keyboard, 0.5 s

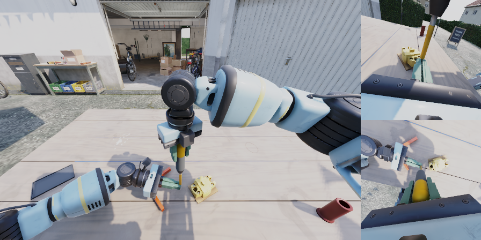R 0 297 250, 0 100 0, 88 0 48, 31. L -10 481 252, 98 15 -13, -13 0 -99, 2. Base. Camera 555, 0 56 83, 100 0 0

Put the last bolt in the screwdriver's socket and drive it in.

R> f6 x30 L> x2
